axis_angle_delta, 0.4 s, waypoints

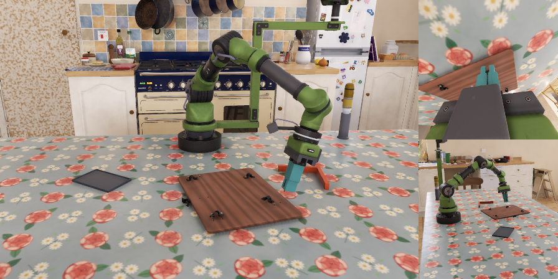R 487 198 53, 11 -28 -95, 99 3 10, 6. Camera 1259 -83 433, -95 9 -31, 9 100 1

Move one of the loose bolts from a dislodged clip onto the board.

position: 0.0 0.0 -0.8; rotation: 0.06 0.47 0.88 12.4; gripper: 0.0
